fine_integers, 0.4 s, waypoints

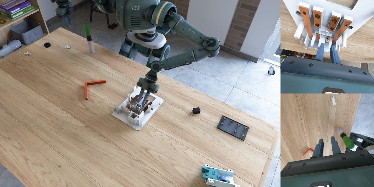R 329 -310 266, -1 1 -100, -97 -26 1, 24. L 450 330 72, 66 0 -75, 0 100 0, 19. Base. Camera 1104 778 1027, -55 -38 -75, -57 82 0
32877,-31029,26637,-24882,19146,171,2422,44991,33044,7166,-51,24239,-15,1945,0,0,0

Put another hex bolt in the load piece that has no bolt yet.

32909,-30963,26624,-24883,19148,172,2422,44713,33093,7766,-44,24249,-25,1945,1,9,0
